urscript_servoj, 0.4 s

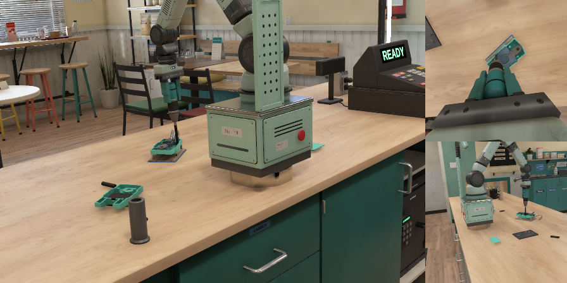R joints -6 29 -5 118 0 35 1, 410 -22 207, -5 -4 -100, 0 100 -4, 36. Camera -1038 1251 552, 68 -69 -26, -72 -69 -5
servoj([-0.1090, 0.5134, -0.0861, 2.0522, 0.0074, 0.6190, 0.0254])
rq_move(157)

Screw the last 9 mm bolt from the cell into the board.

servoj([-0.0916, 0.5113, -0.0764, 2.0687, 0.0195, 0.5916, 0.0077])
rq_move(254)
